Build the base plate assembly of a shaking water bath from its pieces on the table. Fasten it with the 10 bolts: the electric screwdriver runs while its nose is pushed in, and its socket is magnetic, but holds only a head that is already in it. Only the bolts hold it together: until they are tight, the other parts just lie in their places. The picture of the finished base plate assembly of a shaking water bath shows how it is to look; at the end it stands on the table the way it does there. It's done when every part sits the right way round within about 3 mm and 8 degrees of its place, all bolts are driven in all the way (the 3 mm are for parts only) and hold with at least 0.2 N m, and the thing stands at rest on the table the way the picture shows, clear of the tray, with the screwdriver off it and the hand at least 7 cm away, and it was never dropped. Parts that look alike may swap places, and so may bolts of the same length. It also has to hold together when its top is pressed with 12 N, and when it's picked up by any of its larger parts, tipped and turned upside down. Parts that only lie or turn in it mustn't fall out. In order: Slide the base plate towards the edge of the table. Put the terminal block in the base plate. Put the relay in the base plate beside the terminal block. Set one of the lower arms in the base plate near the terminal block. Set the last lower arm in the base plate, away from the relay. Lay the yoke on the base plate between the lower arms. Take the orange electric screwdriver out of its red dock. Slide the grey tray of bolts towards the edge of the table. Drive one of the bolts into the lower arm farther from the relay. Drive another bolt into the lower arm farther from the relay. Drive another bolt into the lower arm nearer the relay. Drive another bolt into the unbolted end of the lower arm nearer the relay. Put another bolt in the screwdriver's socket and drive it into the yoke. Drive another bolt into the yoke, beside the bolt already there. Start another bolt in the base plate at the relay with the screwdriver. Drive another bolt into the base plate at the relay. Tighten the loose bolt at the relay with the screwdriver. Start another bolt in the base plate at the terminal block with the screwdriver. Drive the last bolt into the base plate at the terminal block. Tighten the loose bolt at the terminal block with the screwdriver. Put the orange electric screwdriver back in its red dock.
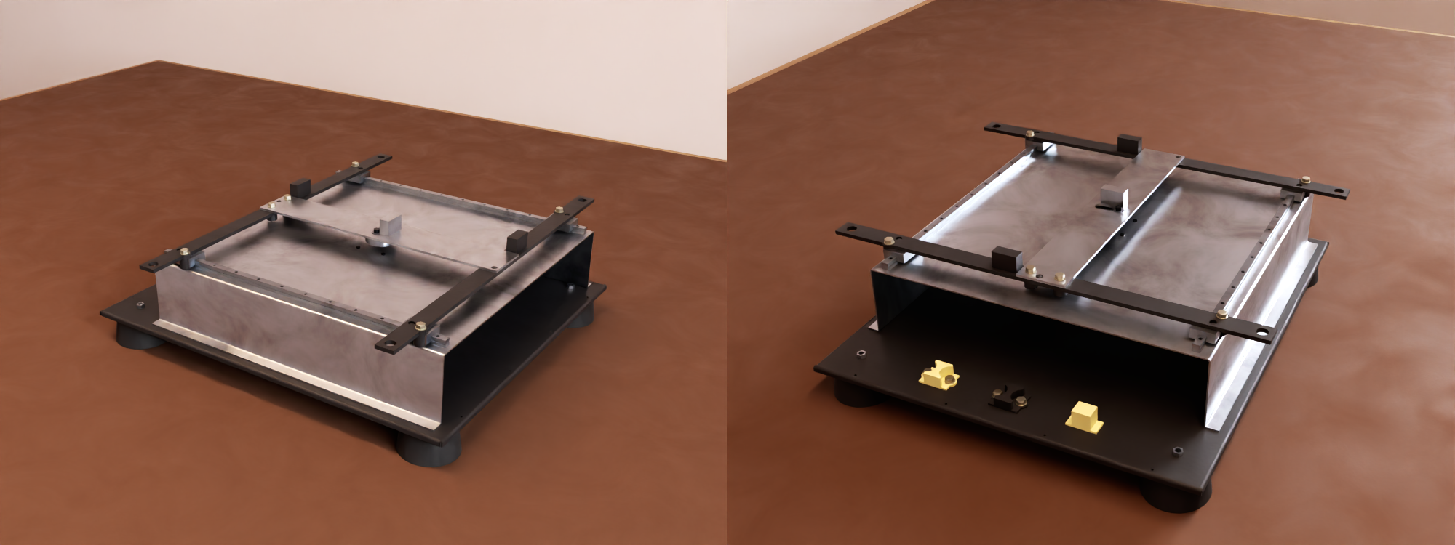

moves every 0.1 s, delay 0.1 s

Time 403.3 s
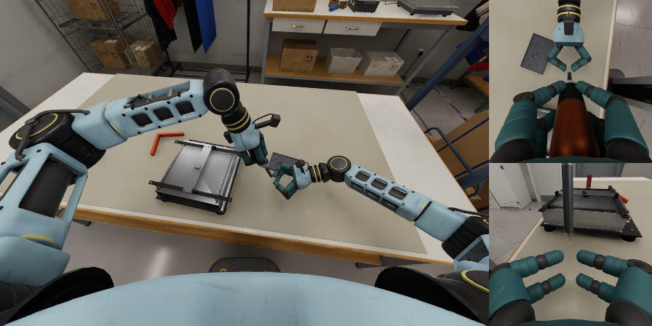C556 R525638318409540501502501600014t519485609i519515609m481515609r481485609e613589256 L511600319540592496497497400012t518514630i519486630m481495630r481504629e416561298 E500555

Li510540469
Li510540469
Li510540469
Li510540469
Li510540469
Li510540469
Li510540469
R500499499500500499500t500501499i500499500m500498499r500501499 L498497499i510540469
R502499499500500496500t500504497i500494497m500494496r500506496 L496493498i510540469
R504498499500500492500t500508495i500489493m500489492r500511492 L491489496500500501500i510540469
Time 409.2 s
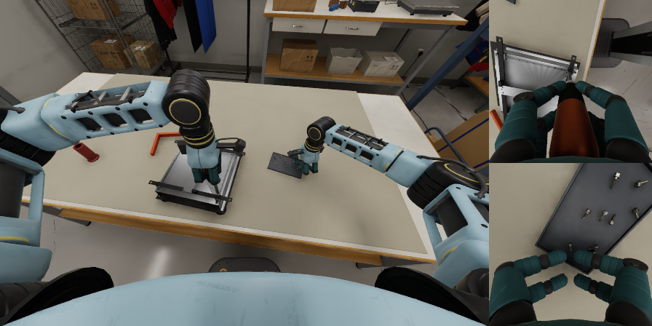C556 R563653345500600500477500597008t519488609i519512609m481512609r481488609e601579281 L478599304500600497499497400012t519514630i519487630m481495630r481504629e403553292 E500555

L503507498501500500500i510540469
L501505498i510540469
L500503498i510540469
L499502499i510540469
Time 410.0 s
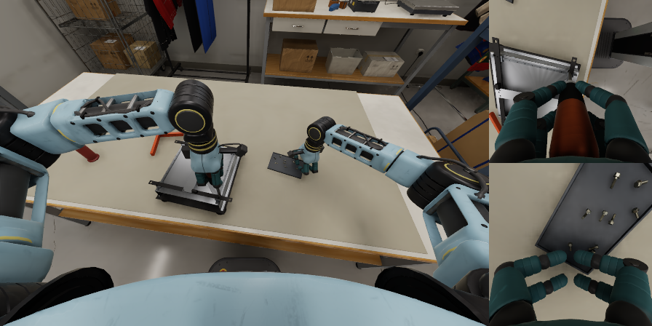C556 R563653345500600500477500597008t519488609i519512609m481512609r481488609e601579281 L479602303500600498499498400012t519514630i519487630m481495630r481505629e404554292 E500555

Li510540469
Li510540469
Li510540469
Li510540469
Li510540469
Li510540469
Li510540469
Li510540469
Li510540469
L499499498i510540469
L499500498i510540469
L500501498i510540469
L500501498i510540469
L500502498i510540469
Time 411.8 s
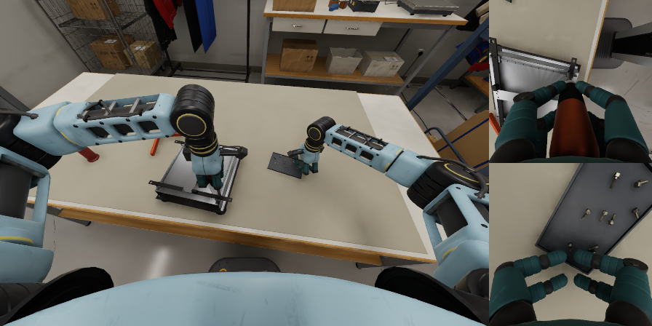C556 R563653344500600500477500597008t519488609i519512609m481512609r481488609e601579281 L479603303500600498499498400011t519514630i519487630m481495630r481505629e404555292 E500555

Li510540469
Li510540470
Li510540470
Li510540470
Li510540470
Li510539470
Li510539470
Lt498473484i510539470m500539464
L499500499i510539470
L499502499i510539470
L499504499i510539470
L499504499i510539470
Li510539470
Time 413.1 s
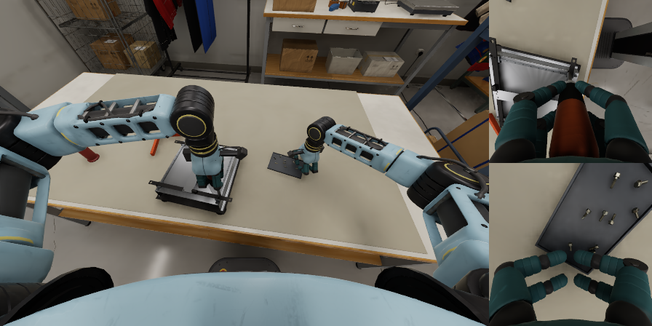C556 R563653345500600500477500597008t519488609i519512609m481512609r481488609e601579281 L479604303500600498499498400011t519514629i519487630m481495630r481505629e404555292 E500555

Li510539470
Li510539470m500539463
L499502499i510539470
L500503499i510539470
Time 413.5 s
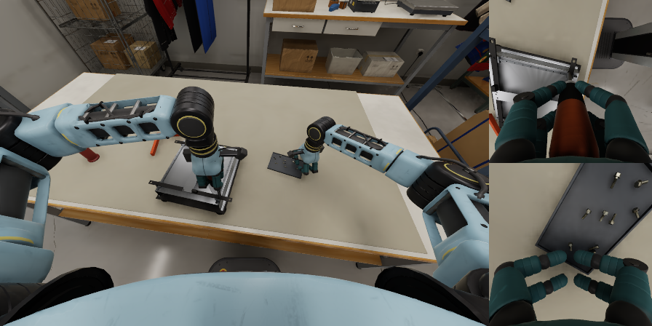C556 R563653345500600500477500597008t519488609i519512609m481512609r481488609e601579281 L479604303500600498499498400011t519514629i519487630m481495630r481505629e403556292 E500555

Li510539470
Li510539470
L499502499i510539471
Li510539471
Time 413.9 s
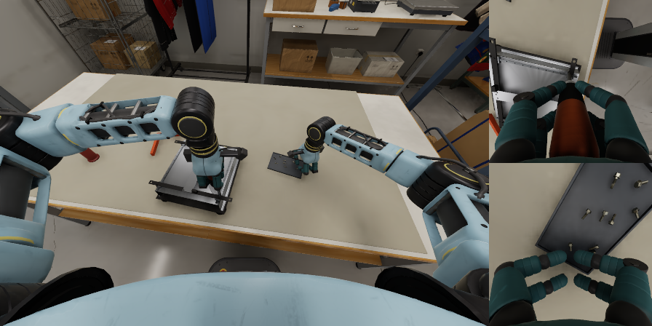C556 R563653345500600500477500597008t519488609i519512609m481512609r481488609e601579281 L479605303500600498499498400011t519514629i519487630m481495630r481505629e404556292 E500555

Li510539471
Lt498474485i510539470m500540462
L499503498i510539470
L499503498499500501500i510539470
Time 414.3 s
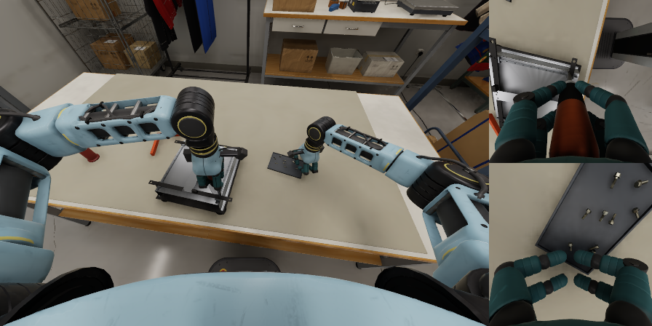C556 R563653345500600500477500597008t519488609i519512609m481512609r481488609e601579281 L479605304500600498499498400011t519514629i519487630m481495630r481505629e404556292 E500555

Li510539471
L499502499i510539471
Li510539470m500538466
Li510539470m500539465
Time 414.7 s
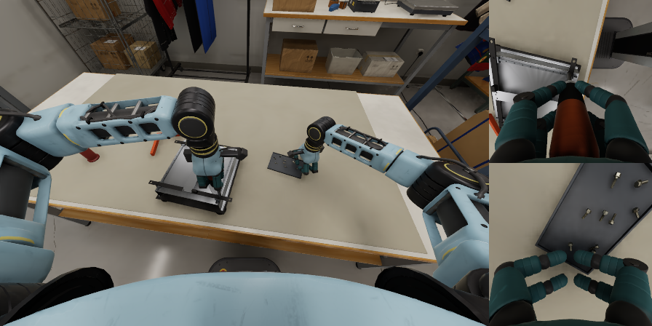C556 R563653345500600500477500597008t519488609i519512609m481512609r481488609e601579281 L479605303499600498499498400011t519514629i519487630m481495630r481505629e404556292 E500555

L499503499i510539470
Li510539470
Li510539470
Li510539471
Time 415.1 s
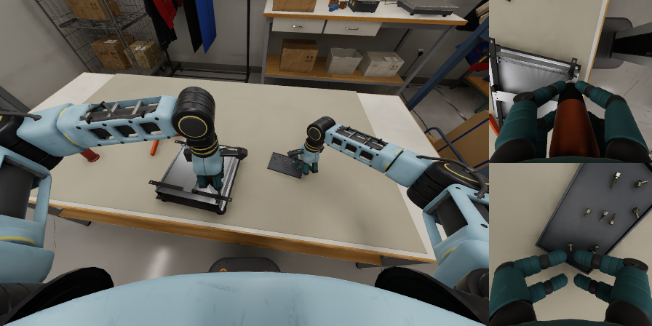C556 R563653345500600500477500597008t519488609i519512609m481512609r481488609e601579281 L479605304500600498499498400011t519514629i519487629m481495630r481505629e404556292 E500555

Li510539470
Li510539470
Li511539471m500539464
Li511539471
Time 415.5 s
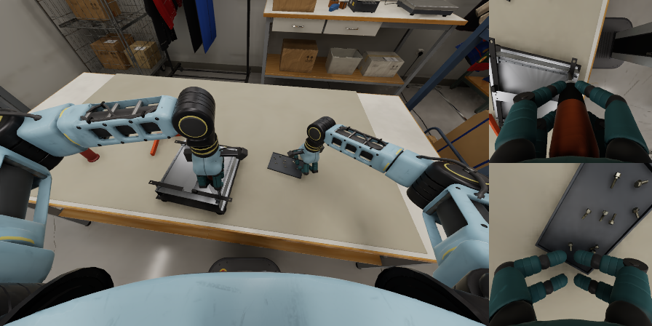C556 R563653345500600500477500597008t519488609i519512609m481512609r481488609e601579281 L479605304500600498499498400011t519514629i519487629m481495630r481505629e404556292 E500555

Li511539471
Li511539471
Li511539471
L499503498i511539471
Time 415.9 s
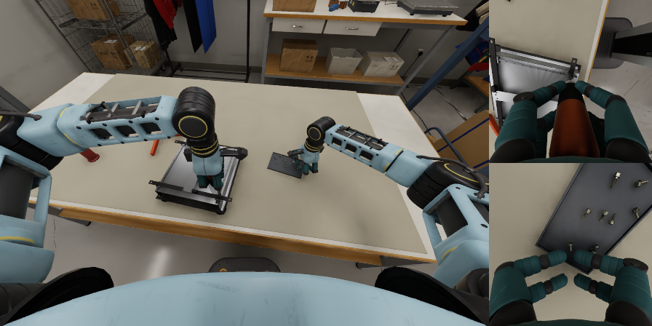C556 R563653345500600500477500597008t519488609i519512609m481512609r481488609e601579281 L479605304500600498499498400011t519514629i519487630m481495630r481505629e404556292 E500555

Li511539471m500539463
Li511539471
Lt498474486i511539471
Li511539471
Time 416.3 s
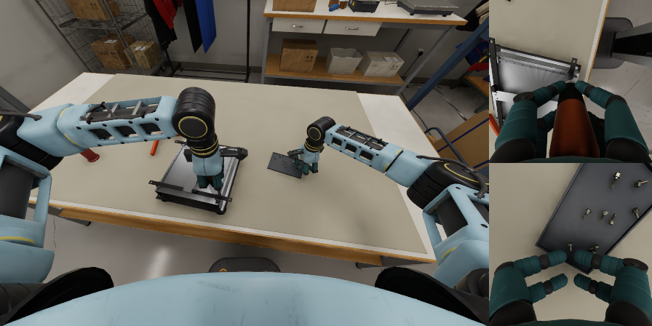C556 R563653345500600500477500597008t519488609i519512609m481512609r481488609e601579281 L479605304500600498499498400011t519514629i519487630m481495630r481505629e404556292 E500555

Li511539471
Li511539471
Li511539471
Li511539471
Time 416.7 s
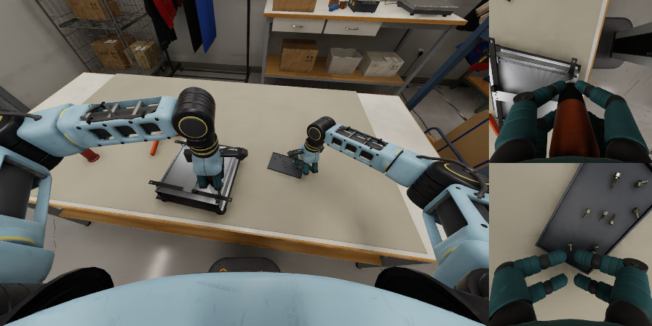C556 R563653345500600500477500597008t519488609i519512609m481512609r481488609e601579281 L479605303500600498499498400011t519513629i519487630m481495630r481505629e404556292 E500555

Lt497475486i511539471m500540462e509556498
Li511539471
Li511539471
Li511539471
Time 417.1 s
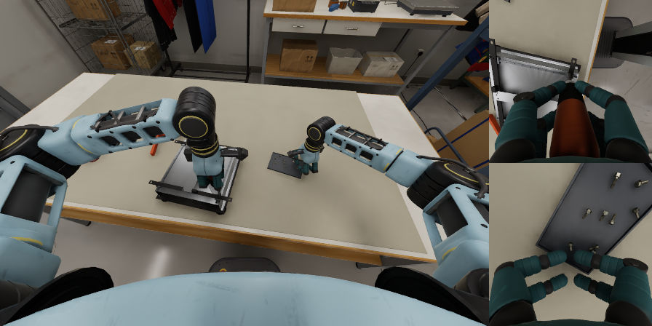C556 R563653345500600500477500597008t519488609i519512609m481512609r481488609e601579281 L479605303499600498499498400011t519513629i519487629m481495630r481505629e406567292 E500555

Li511539471
Li511539471
L499501499i511539471m501540461
L499498499i511539472e499493501
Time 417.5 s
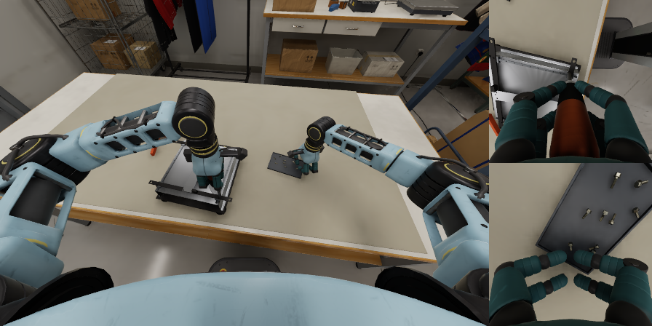C556 R563653345500600500477500597008t519488609i519512609m481512609r481488609e601579281 L479605304500600498499498400011t519513629i519487629m481495630r481505629e406569292 E500555

L499497499i511538472
L499497499i511538472e497488501
L499498498i511538472
L499498499i511538472e497489501
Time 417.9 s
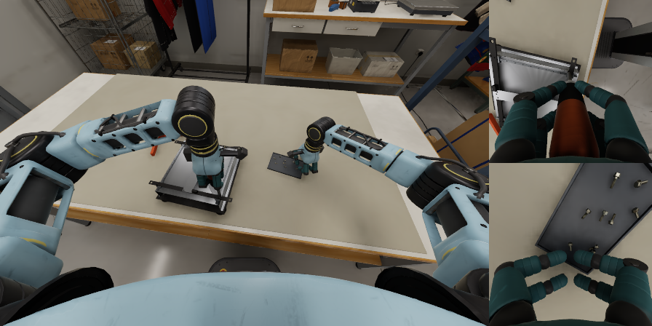C556 R563653345500600500477500597008t519488609i519512609m481512609r481488609e601579281 L479604303499600498499498400011t519513629i519487629m481495630r481505629e406567292 E500555

Li511538472m501540460
Li511538472m501540460
Li511538472m501540460
Li511538472m501540460
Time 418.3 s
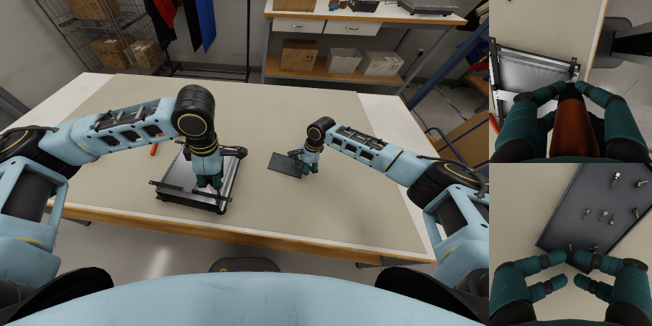C556 R563653344500600500477500597008t519488609i519512609m481512609r481488609e601579281 L479604303499600498499498400011t519513629i519487629m481495630r481505629e405564292 E500555

Li511538472
Li512538472
Li512538472m501540459
Li512538472m501540459
Lt497475487i512538472m501540459
Li512538472m501540459
Li512538473m501540459
Li512538473m501540459
Li512538472m501540458
L500500499i512538472m501540458
L500502499i512538472m501540458
L500503499i512538473m501540458
L500504499i512538473m501540458
Li512538473m501540458
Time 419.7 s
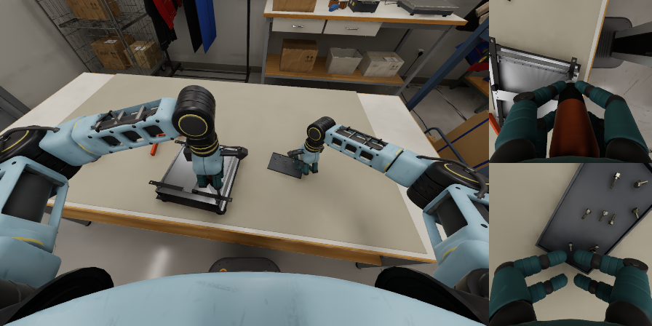C556 R563653345500600500477500597008t519488609i519512609m481512609r481488609e601579281 L479604304499600498499498400011t519514630i519487629m481495629r481505629e405565293 E500555

Li512538473m501540458
L499502498i512538473m501541458
L499502498i512538473m501541458
R499499499 L499502498i512538473m501541457
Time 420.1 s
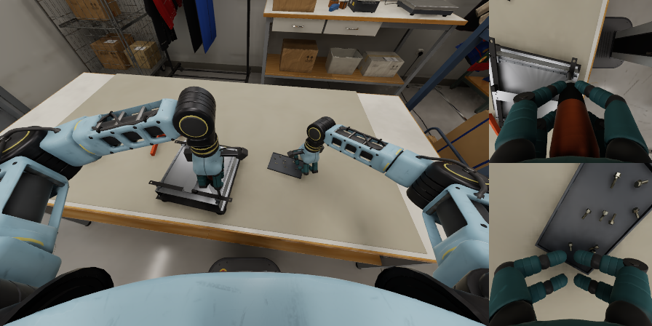C556 R563653345500600500477500597008t519488609i519512609m481512609r481488609e601579281 L479605303499600498499498400011t519513630i519487629m481495629r481505629e405565292 E500555

L500503499i512538473m501541457
Li512538473m501541457
Li512538473m501541457
L499502499i512538473m501541457
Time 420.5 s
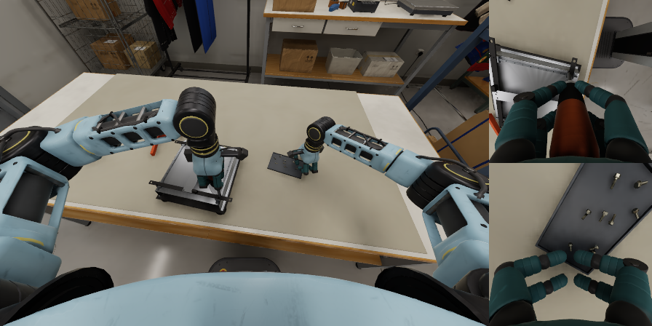C556 R563653345500600500477500597008t519488609i519512609m481512609r481488609e601579281 L479605304499600498499498400011t519513630i519487629m481495629r481505629e405565292 E500555

Li512538473m501541457
L499503498t497476487i512538473m501541457
Li512538473m501541456
Li512538473m501541456
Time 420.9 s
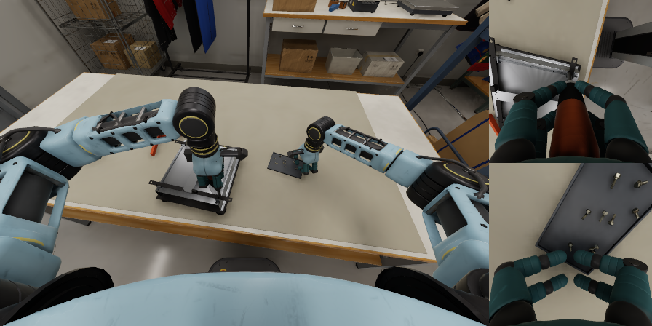C556 R563653345500600500477500597008t519488609i519512609m481512609r481488609e601579281 L479605304499600498499498400011t519513629i519487629m481495629r481505629e405565292 E500555

L499502499i512538473m501541456
Li512538473m501541456
Li512538473m501541456
L499503499i512537473m501541456
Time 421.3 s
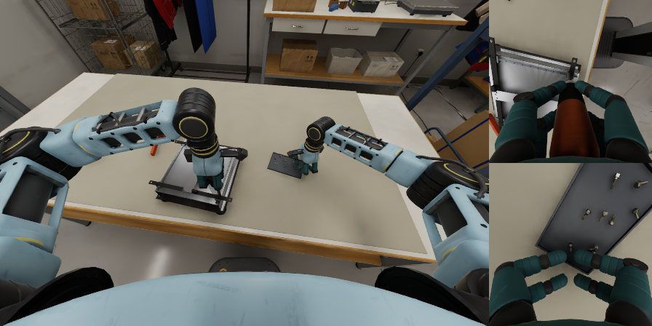C556 R563653345500600500477500597008t519488609i519512609m481512609r481488609e601579281 L479605304499600498499498400011t519514629i519487629m481496629r481505629e405565292 E500555

Li513537473m501541455
Li513537473m501541455
Li513537473m501541455
Li513537474m501541455
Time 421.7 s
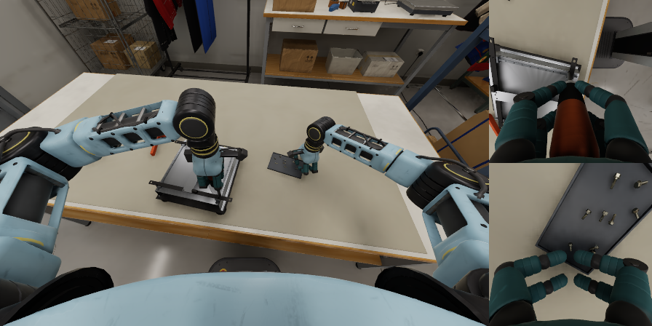C556 R563653345500600500477500597008t519488609i519512609m481512609r481488609e601579281 L479605304499600498499498400011t519514629i519487629m481496629r481505629e405565292 E500555

Li513537474m501541455
L499503498i513537474m501541455
Li513537474m501541455
Li513537474m501541455
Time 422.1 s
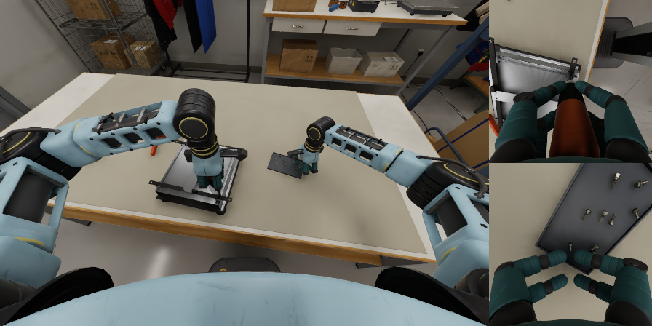C556 R563653345500600500477500597008t519488609i519512609m481512609r481488609e601579281 L479605304499600498499498400011t519513629i519487629m481496629r481505629e405565292 E500555

Li513537474m501541455
Li513537474m501541454
Li513537474m501541454
L499503499i513537474m501541454
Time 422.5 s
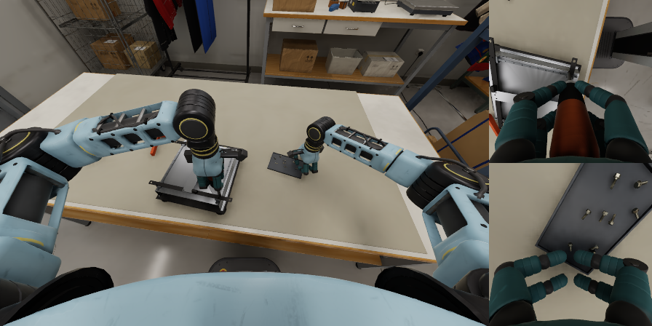C556 R563653345500600500477500597008t519488609i519512609m481512609r481488609e601579281 L479606303499600498499498400011t519513629i519487629m481496629r481505629e405565292 E500555

Li513537474m501541454
Li513537474m501541454
Li513537474m501541454
Li513537474m501541454
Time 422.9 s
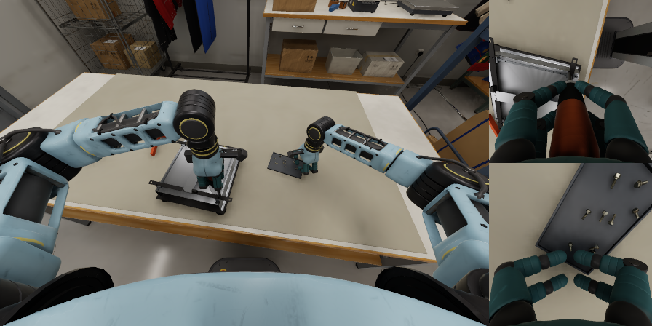C556 R563653345500600500477500597008t519488609i519512609m481512609r481488609e601579281 L479606304499600498499498400011t519513629i519487630m481496629r481505630e405565292 E500555

Li513538474m501540455
Li513537474m501541454
Li513537474m501541454
Li513537474m501541454
Li513537475m501541454e511541495
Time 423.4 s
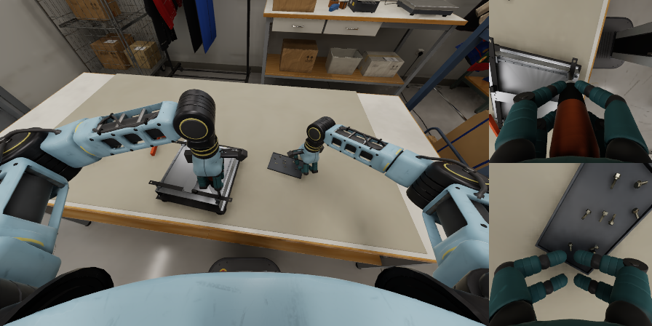C556 R563653345500600500477500597008t519488609i519512609m481512609r481488609e601579281 L479606304499600498499498400010t519513629i519487629m481496629r481505629e405565292 E500555

Lt497476488i513537475m501541454
Li513537475m501541454
Li513537475m501541454
L500502498i513537475m501541454
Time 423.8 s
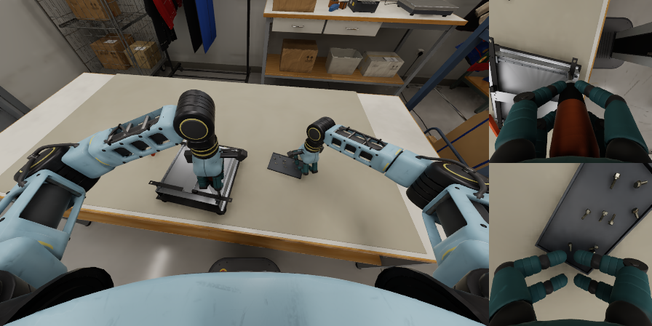C556 R563653345500600500477500597008t519488609i519512609m481512609r481488609e601579281 L479606304500600498499498400010t519513630i519487630m481496629r481505629e408576291 E500555

L500501498i513537475m501541454
L500498498i514537475m501541453e500496502
L499494498i514537475m501541453
L499491498i514537475m501541453e498488503
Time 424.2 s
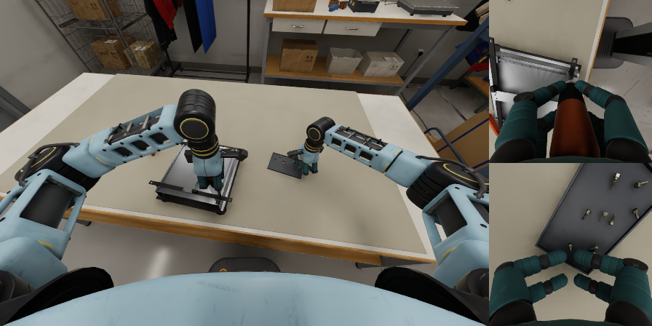C556 R563653345500600500477500597008t519488609i519512609m481512609r481488609e601579281 L479605303499600498499498400010t519513630i519487630m481496629r481505630e408574291 E500555

L499490498i514537475m501541453
Li514537475m501541453
L500495498t497476487i514537475m502541453
Li514537475m502541453
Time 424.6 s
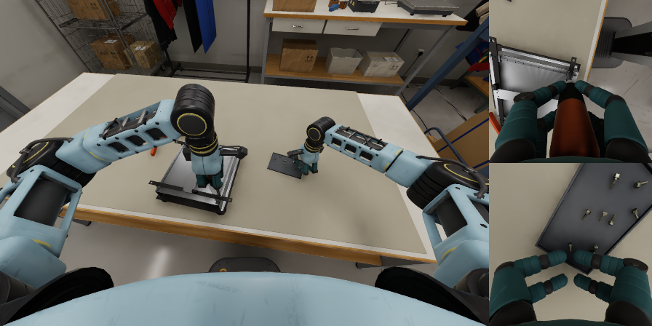C556 R563653345500600500477500597008t519488609i519512609m481512609r481488609e601579281 L479603303499600498499498400010t519513630i519487630m481496629r481505630e408572292 E500555

Li514537475m502541453
Li514537475m502541452
Li514537475m502541452
Li514536475m502541452
Li514536475m502541452
Li514536475m502541452
Li514536475m502541452
Li514536475m502541452
Li514536475m502541452
Li514536475m502541452
Li514536475m502541452
Li514536475m502541452
Li514536475m502541452
Li514536475m502541452
Li514536475m502541452
Li514536475m502541452
Li515536475m502541452
Li515536475m502541452
Li515536475m502541452
Li515536475m502541452
Li515536475m502541452
Li515536475m502541452
Li515536476m502541452
Li514536476m502541452
Li514536476m502541452
Li514536476m502541452
Li514536476m502541452
Li514536476m502541452
Li514536476m502541452
Li514536476m502541452
Li514536476m502541452
Li514536476m502541452
Li514536476m502541452
Li514536476m502541452
Li514536476m502541452
Li514536476m502541452
Li514536476m502541452
Li514536476m502541452
Li514536476m502541452
Li514536476m502541452
Li514536476m502541452
Li514536476m502541452
Li514536476m502541452
Li514536476m502541452
Li514536476m502541452
Li514536476m502541452
Li514536476m502541452
Li514536476m502541452
Lt497477488i514535478m502540454r500462468e498496500
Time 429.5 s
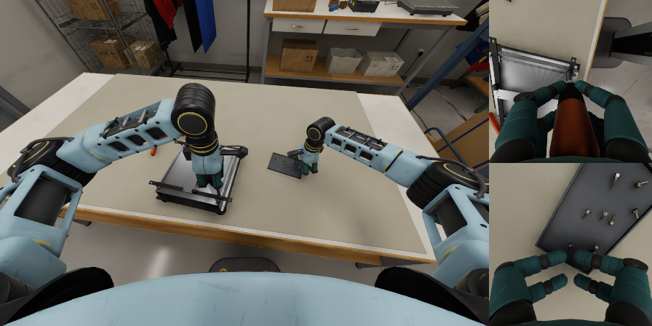C556 R563653344500600500477500597008t519488609i519512609m481512609r481488609e601579281 L479603303499600497499497400010t519513630i519487630m481496629r481505630e408572292 E500555

R500501499500500499500 L499495499t497479490i514532481m502539459r500465472
R500504500501500498500 L499491500t497480491i514530482m502538462r500466474e498488502
R501507500501500497500 L500485502t497481491i513529483m502537464r500468475e498483504
R501510500501501496500 L501481505t497482492i513528484m502536466r500468477e499476505
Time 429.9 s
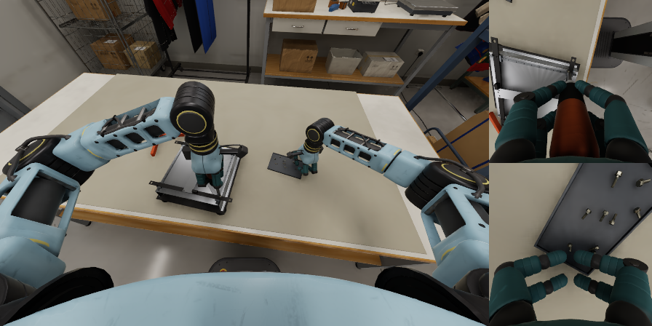C556 R563655345501600500477500597008t519488609i519512609m481512609r481488609e601579281 L479602303499600498499498400011t519514630i519487630m481496629r481505630e408570292 E500555

R501510499501501496500 L504476512i513527485m502535467r500469478e502470507
R500510499 L507474519t497483492i513527485m502535468r500470478e506464508
R499508499501500498500 L509477528i512526486m502534469e509463508
R499507499e496505501 L510483536i512526486m502534469r500470479e512470507
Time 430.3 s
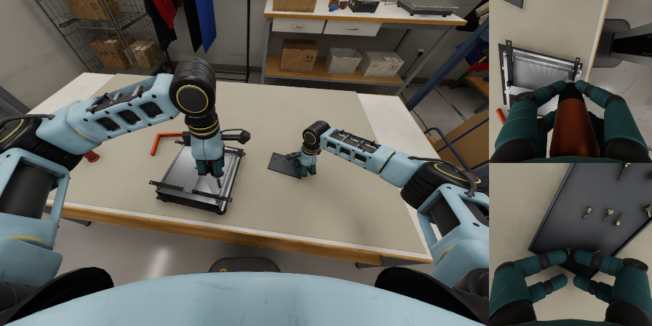C556 R563657345505600502478500598008t519488609i519512609m481511607r481488609e599580282 L480594308499600497499497400011t519514630i519487630m481496629r481505630e409560295 E500555

R499507498 L510490538i512526486m502534469
R500507498t500503501i500497501m500499503r500503500 L509494535501500499500i512526486m502534470
R500507498t500504501i500496501m500498503r500505500 L508495528i512526486m502534470
Rt500504501m500498503 L505497519i512526486m503534470r500471479
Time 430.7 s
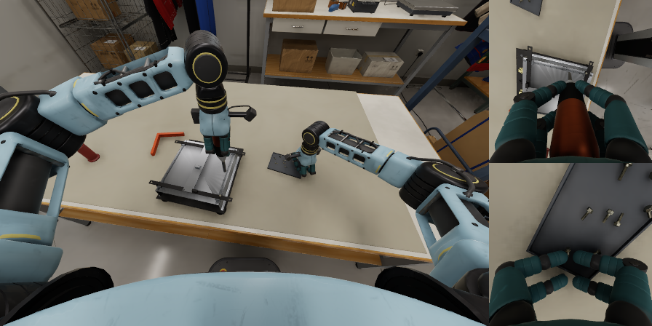C556 R563657346505600502478499597001t519491608i519509608m481509606r481490609e599581282 L484590322499600497499497400011t519514630i519486630m481496629r481505630e415552298 E500555

Rt500504501i500496501m500498503r500505500 L503498511i512526486m503534470
Rt500503502i500497502m500498503r500504500 Li512525487m503534471
L501499501i512525487m503534471
R501505498t500498502i500502502m500498504 Lt497484493i512525487m503534471r500471480
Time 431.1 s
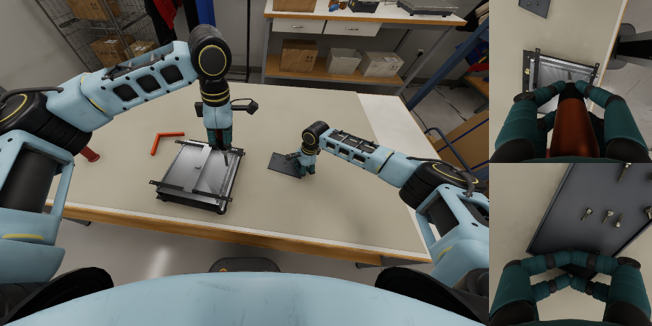C556 R563657346505600502478499597000t519495608i519506608m481506606r481494610e599581282 L485590325500600498499498400011t519514630i519486630m481496629r481505630e416552299 E500555

R501505498t500501499i500497498m500499500r500505496 Li512526487m503534471
Li512526487m503534471
R501504497i500497499 Li512526487m503533471
Rm500499501 Li512526487m503533471
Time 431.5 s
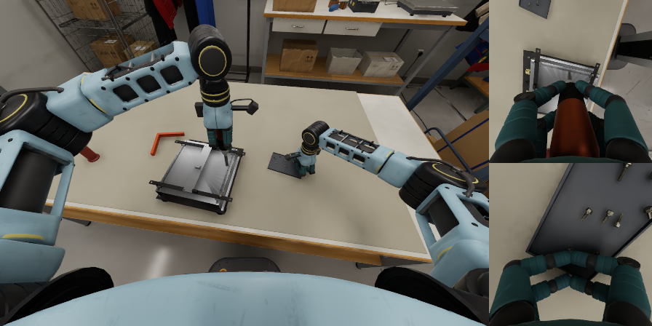C556 R563658346506600502478499597000t519495607i519506607m481506605r481494609e599581282 L485590325500600498499498400011t519514630i519486630m481496629r481505630e416552298 E500555

R501503497 Li512525487m503533471
R501502497 Li512525487m503533471
Li512525487m503533471
R501501498 Li512525487m503533471
R501501498 Li512525486m503533470r500471479
R501500498 Li512525486m503533470
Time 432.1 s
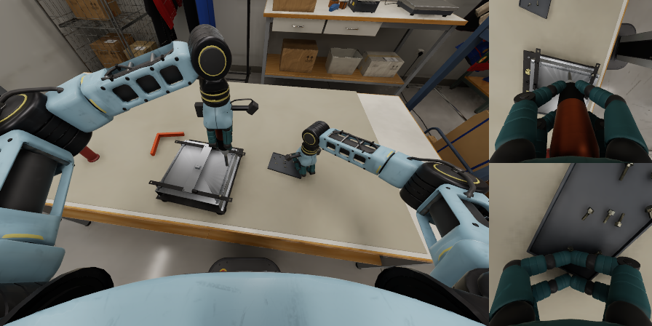C556 R563657345506600502478500598000t519495608i519505608m481506606r481494609e599580282 L485590325500600498499498400011t519514630i519486630m481496629r481505630e416552298 E500555

Li512525486m503533470
R500499498t500502500 Li512525487m503533471
Li512525487m503533471r500470479
Li512525487m503533471
R500498499i500496497m500498499r500505496 Li512525487m503533471
Rt500502498m500497499r500506496 Li512525487m503533471
